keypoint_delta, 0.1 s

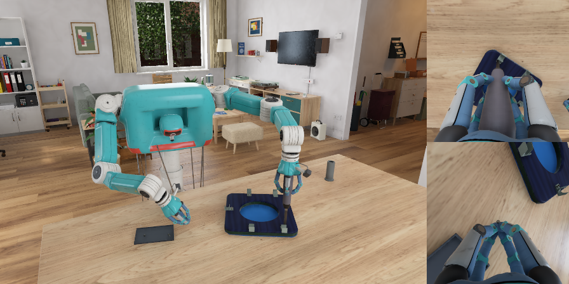R -117 659 993, 57 80 18, 31 0 -95, 0, tips 0 -4 123, 5 0 123, 0 6 124, -6 0 124. L 264 517 962, 0 100 1, -30 1 -95, 22, tips 0 17 122, 18 0 122, 0 -18 122, -17 0 122. Base. Camera 703, -1 32 95, 100 2 0

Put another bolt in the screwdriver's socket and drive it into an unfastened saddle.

R509506501517485504507494503t500522484i469500473m500468472r532500473 L501506500503499515495499486t500470477i458497461m500543457r542497461 B500500500
